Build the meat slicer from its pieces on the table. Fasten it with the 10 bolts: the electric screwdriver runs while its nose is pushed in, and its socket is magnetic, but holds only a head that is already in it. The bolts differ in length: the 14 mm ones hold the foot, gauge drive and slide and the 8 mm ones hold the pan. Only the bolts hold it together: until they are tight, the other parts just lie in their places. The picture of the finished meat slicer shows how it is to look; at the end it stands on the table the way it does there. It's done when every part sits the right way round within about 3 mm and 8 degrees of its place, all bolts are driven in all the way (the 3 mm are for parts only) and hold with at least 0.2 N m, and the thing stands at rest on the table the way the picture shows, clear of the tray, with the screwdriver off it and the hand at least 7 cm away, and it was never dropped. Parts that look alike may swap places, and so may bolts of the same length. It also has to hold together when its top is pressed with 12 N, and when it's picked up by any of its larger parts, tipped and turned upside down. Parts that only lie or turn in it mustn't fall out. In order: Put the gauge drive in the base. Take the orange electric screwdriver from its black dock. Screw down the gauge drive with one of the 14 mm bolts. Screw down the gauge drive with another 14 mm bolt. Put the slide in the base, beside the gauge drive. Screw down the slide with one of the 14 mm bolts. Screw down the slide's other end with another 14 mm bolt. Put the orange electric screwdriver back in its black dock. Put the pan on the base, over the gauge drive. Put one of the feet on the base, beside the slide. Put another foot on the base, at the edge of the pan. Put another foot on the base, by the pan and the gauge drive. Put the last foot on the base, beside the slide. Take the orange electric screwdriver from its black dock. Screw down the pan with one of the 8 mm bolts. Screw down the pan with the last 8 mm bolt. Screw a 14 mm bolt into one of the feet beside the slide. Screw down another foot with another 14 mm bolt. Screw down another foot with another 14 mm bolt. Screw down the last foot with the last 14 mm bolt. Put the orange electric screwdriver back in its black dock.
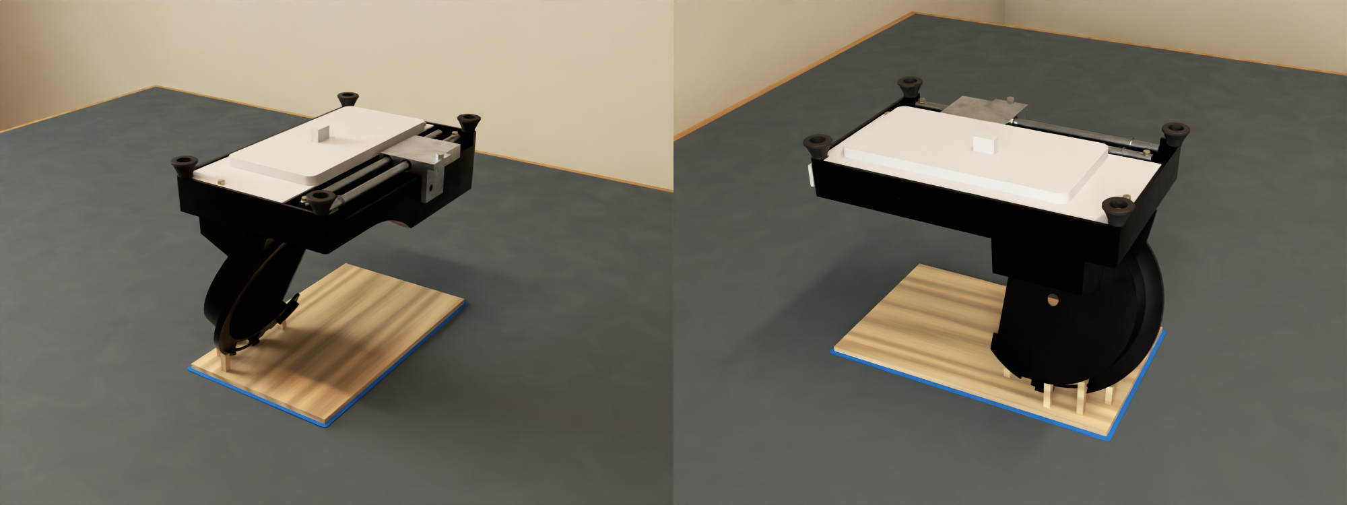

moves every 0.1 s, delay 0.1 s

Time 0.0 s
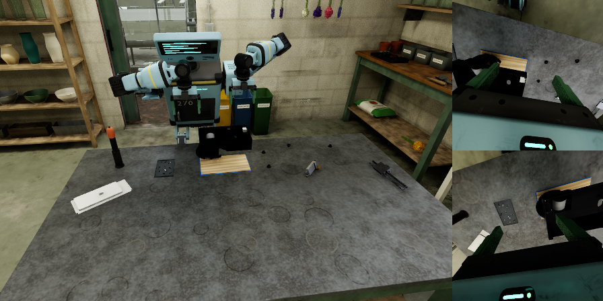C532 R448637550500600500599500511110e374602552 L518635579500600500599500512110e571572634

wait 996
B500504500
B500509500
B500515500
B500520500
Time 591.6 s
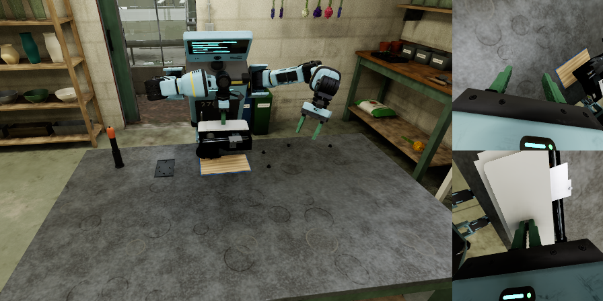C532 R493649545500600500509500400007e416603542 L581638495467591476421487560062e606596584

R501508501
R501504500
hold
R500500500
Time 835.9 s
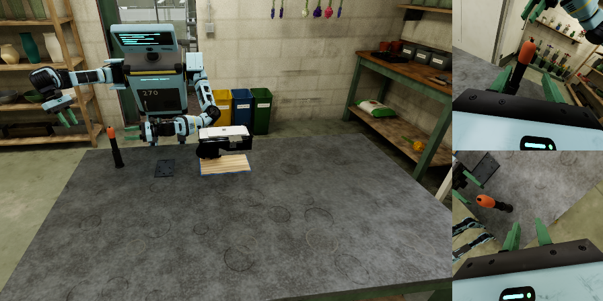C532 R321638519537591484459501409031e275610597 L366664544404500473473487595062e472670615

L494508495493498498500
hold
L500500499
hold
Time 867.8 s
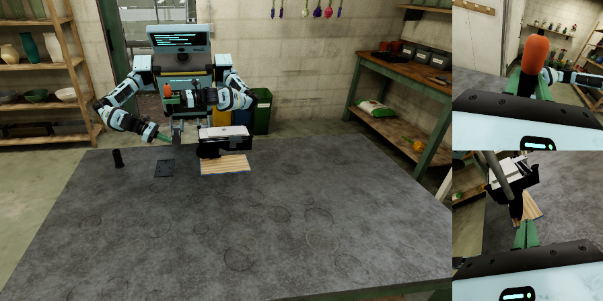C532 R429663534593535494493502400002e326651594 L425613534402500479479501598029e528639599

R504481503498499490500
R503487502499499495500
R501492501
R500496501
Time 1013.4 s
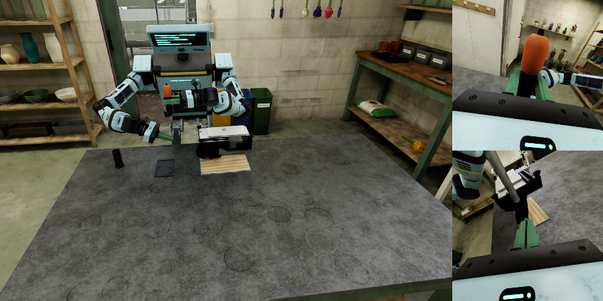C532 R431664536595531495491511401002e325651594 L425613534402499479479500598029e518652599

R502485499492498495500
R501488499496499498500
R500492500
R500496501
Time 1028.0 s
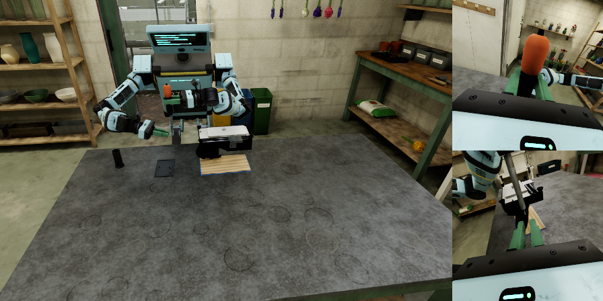C532 R426658535597523495495500400012e324654597 L425613534402499479479500598029e518652599

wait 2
R499500500499499500503 L502499499
R499502500496499502500 L506499497500499500500
R500505499492498505495 L513498494500497500500
R501509499486497508500 L523496490500495500500
R501513499480495511500 L532495485500493500500
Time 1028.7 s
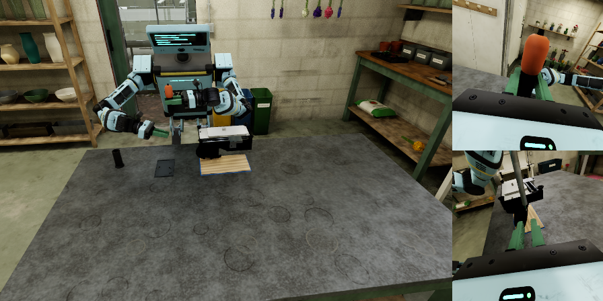C532 R426659534596526495497494400015e324653596 L428613532403500477477500597029e520652599

R501516497476493513500 L540495481500492500500
R501517497474491515500 L543496479500492500500
R501518497473490516500 L544495479500491500500
R501517497474488516500 L540496482500491500500
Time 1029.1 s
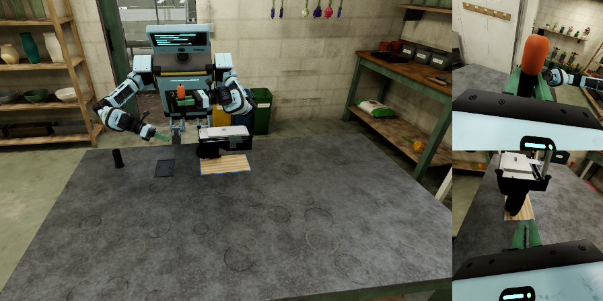C532 R426666533590543493511461409008e325651594 L445611524406500466466500594029e527650602

R500517498475487516500e505490493 L534499485500493500500
R499517498476486516500 L526503488500495500500
R499517497477485516500 L515507492500497500500
R499517498478484517500 L507509496500498500500
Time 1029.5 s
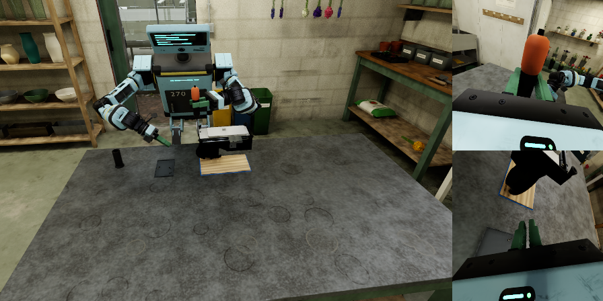C532 R426673532579561489540436435008e327647591 L460611517410500456456500590029e532649604

R499516498479482517500 L502507499
R499516498480481517500 L500504500
R499517498481481517500
R500517498483480517500
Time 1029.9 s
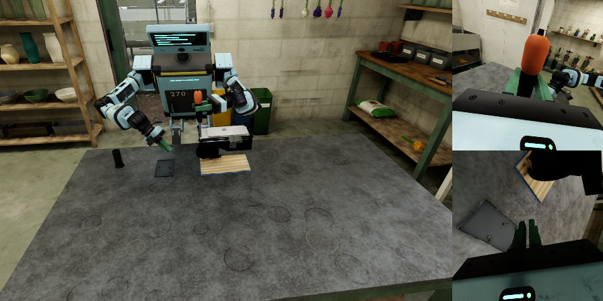C532 R426681531564575487570435472008e331645588 L462614516411500455455500589029e533651605

R499516498484479518500
R499516498485477518500
R499515498486477518500
R499516498487476518500
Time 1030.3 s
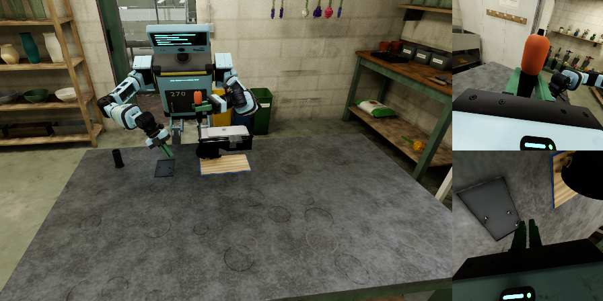C532 R425688530547587485588455513008e337642584 L462614516411500455455500589029e533651605

R499515499489476518500
R498515499491476517500
R498513498493478516500
R499511498494482514500
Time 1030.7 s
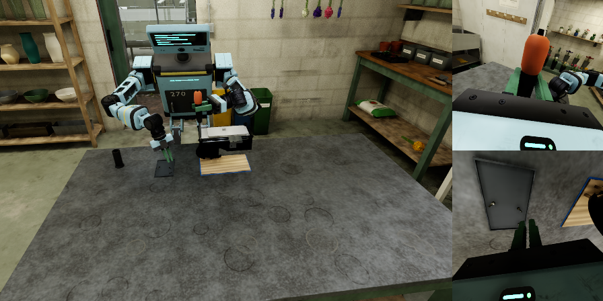C532 R424695529528595483584484551008e345639581 L462614516411500455455500589029e533651605

R500506499496487509500
R499504499498492505500
hold
hold
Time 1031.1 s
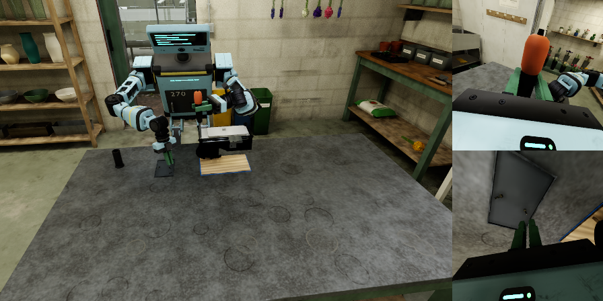C532 R424699528517597482573500569008e350638579 L462614516411500455455500589029e533651605

hold
hold
hold
hold
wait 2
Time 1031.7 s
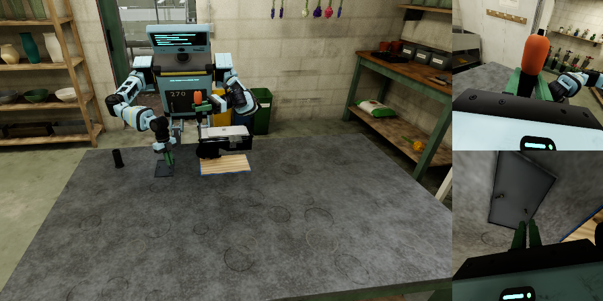C532 R424699528517597482572500569008e350638579 L462614516411500455455500589029e533651605

R500500501500500501500
hold
hold
hold
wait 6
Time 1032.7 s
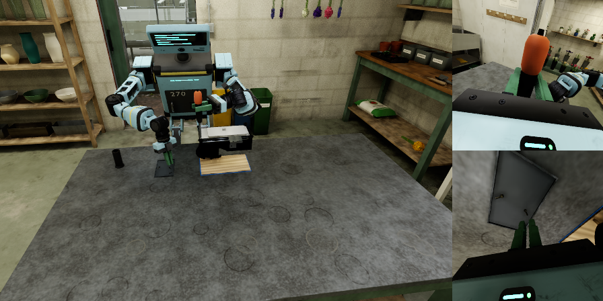C532 R424699529516597482572501569008e350638579 L462614516411500455455500589029e533651605

hold
hold
hold
hold
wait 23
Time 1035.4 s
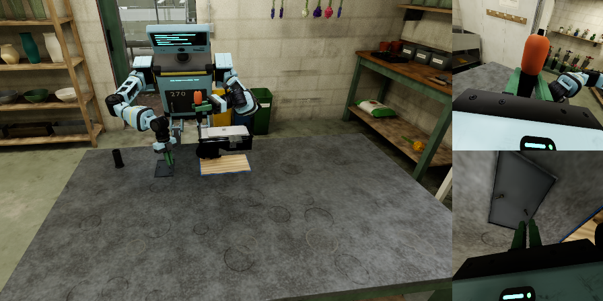C532 R424699529516597482572501569008e350638579 L462614516411500455455500589029e533651605

hold
hold
hold
hold
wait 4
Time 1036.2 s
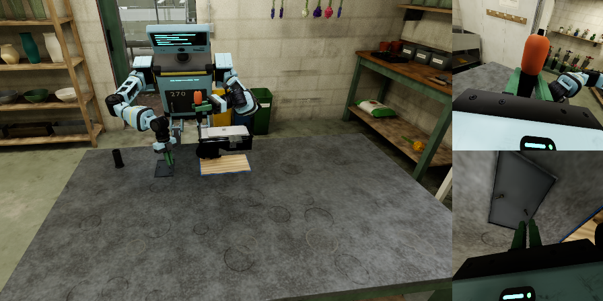C532 R424699529516597482572501569008e350638579 L462614516411500455455500589029e533651605

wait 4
R500504499500502500500
R500509498500505499500
R500513499500506499500
R500513500500505500500
R500510500
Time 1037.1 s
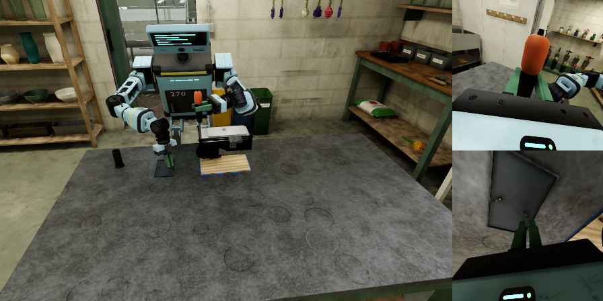C532 R424702528516597481576500565008e351640580 L462614516411500455455500589029e533651605

R500507500
R500504500
R500502500
hold
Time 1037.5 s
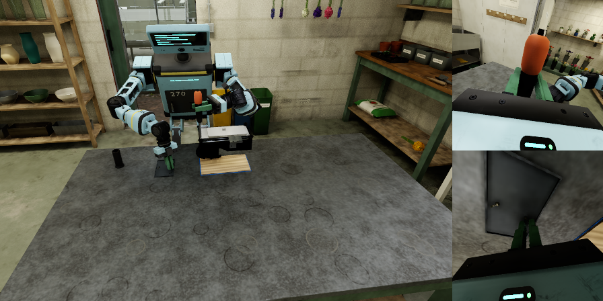C532 R424705528515597481578500563008e352641580 L462614516411500455455500589029e533651605

hold
R500500500500500500503
R500500500500500500503
R500500501500500500497
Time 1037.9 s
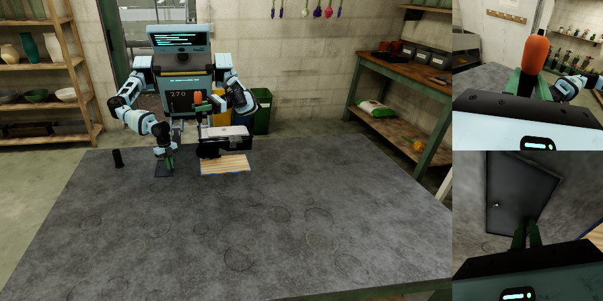C532 R424706528515597481578500563011e352641580 L462614516411500455455500589029e533651605

hold
R499500501
R498499501
R497499502
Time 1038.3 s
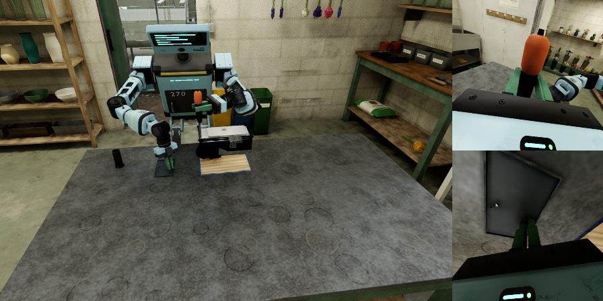C532 R424706528515597481578500563005e351641580 L462614516411500455455500589029e533651605

R497500502501500501500
R498501502503500503500
R499502501506500504500
R500502501507500505500
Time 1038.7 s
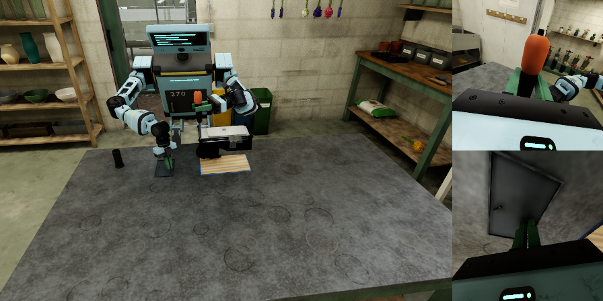C532 R423706529513598483578501563005e352641580 L461614516411500455455500589029e533651605

R500501500506500505500
R500500500505500505500
R500500500
hold
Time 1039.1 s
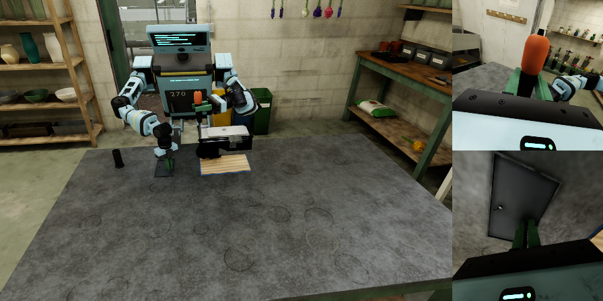C532 R423707529506600492578500563005e358640578 L462614516411500455455500589029e533651605

hold
hold
hold
R500500500500500500495
hold
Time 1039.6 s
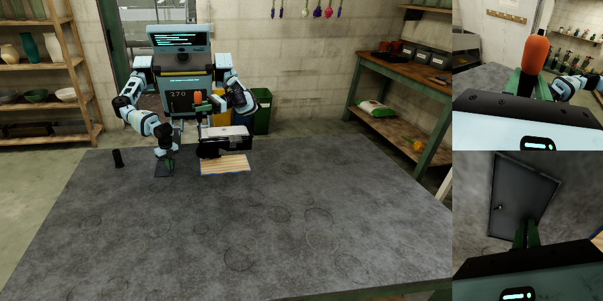C532 R423707529505600493578501563005e359640578 L462614516411500455455500589029e533651605

hold
hold
hold
hold
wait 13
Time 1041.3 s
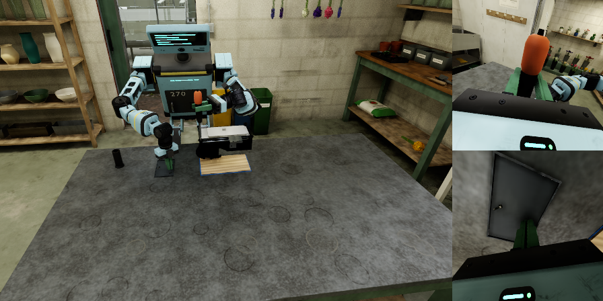C532 R423707529505600493578500563002e359640578 L462614516411500455455500589029e533651605

hold
hold
hold
hold
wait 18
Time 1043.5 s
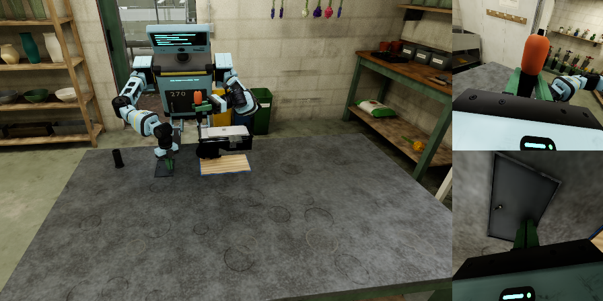C532 R423707529505600493578500563002e359640578 L462614516411500455455500589029e533651605

hold
hold
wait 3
L500500501
L500501501
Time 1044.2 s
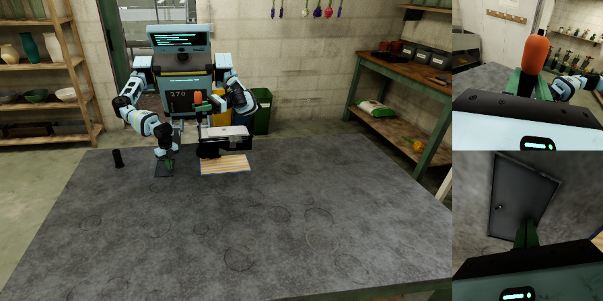C532 R423707529505600493578500563002e359640578 L462614516411500455455500589029e533651605

L500502500
L499503500
L499503500
L499503500
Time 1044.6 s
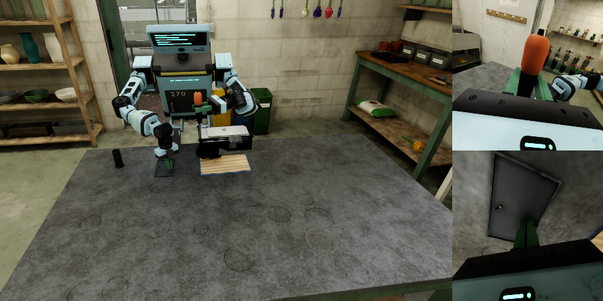C532 R423707529505600493578500563002e359640578 L461616516411500455455500589029e533651605

L500503500
L500504501
L500503501
L500503500
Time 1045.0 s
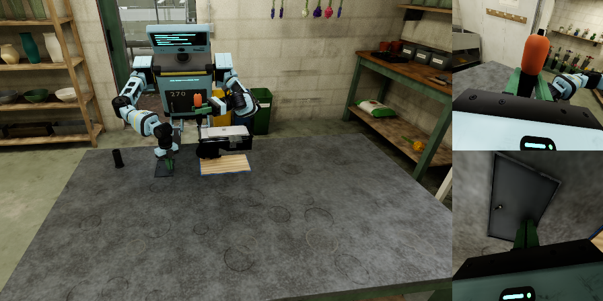C532 R423707529505600493578500563002e359640578 L461618516411500455455500589029e533652606

L499502500
L500499500
hold
L500499500
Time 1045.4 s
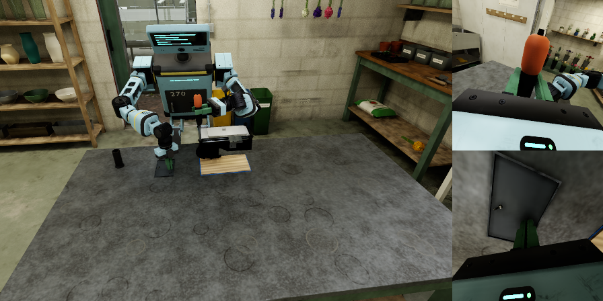C532 R423707529505600493578500563002e359640578 L461618516411500455455500589029e532653606

hold
hold
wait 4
L499500500
hold
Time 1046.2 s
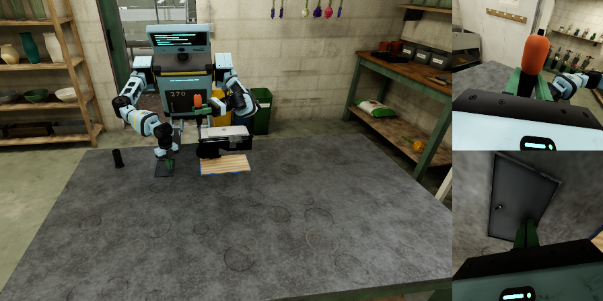C532 R423707529505600493578500563002e359640578 L461618516411500455455500589029e532653606

L500501500
L500501499
L501501499
L501501500
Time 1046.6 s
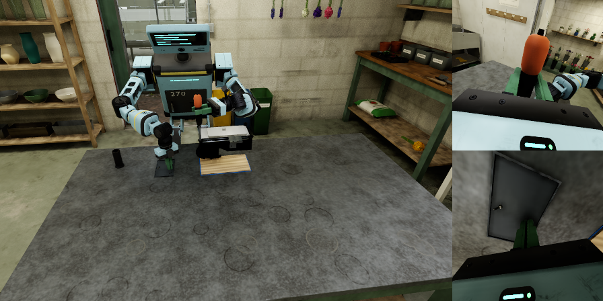C532 R423706529505600493578501563002e359640578 L461618516411500455455500589029e532653606

hold
L501500501
L500500501
hold
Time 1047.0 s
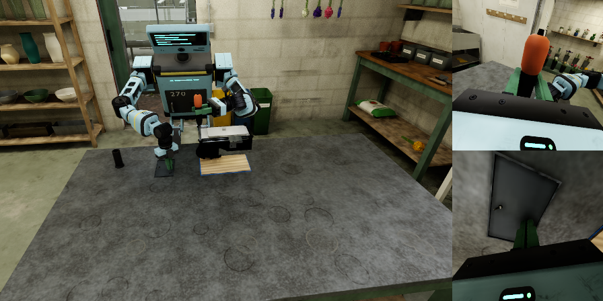C532 R423707529505600493578500563002e359640578 L461618516411499455455500589029e532653606

L499500501
L499500500
hold
L499500499
L500499500
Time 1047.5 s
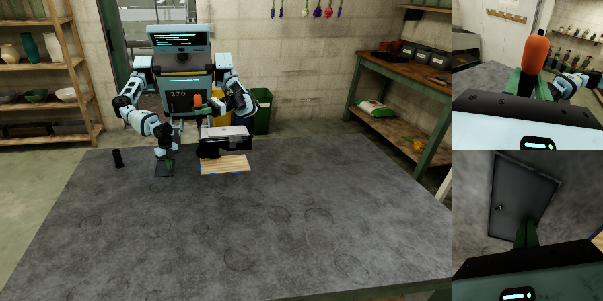C532 R423707529505600493578501563002e359640578 L461618516411500455455500589029e533653606

hold
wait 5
L500500500
L500502500
L500504500
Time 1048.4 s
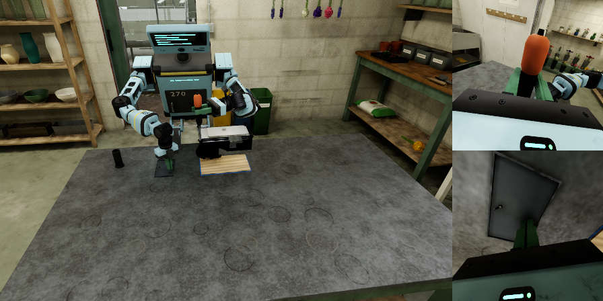C532 R423707529505600493578501563002e359640578 L461618516411500455455500589029e533653606

L500506500
hold
L500505499
L500505499
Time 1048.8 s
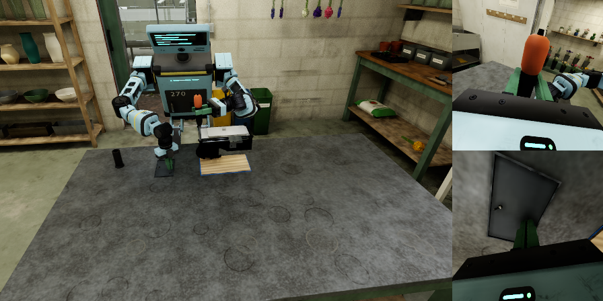C532 R423706529505600493578501563002e359640578 L461619516411499455455500589029e532654606

L499506499
hold
hold
hold
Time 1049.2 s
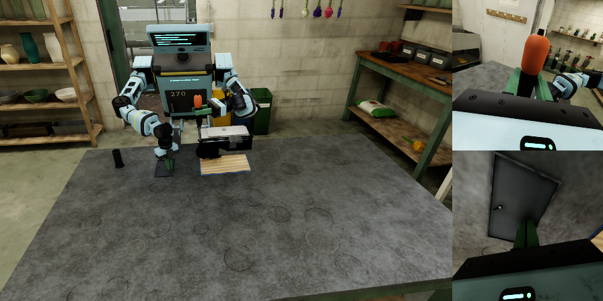C532 R423706529505600493578501563002e359640578 L461619516411500455455500589029e532654606

hold
L500506499
hold
hold
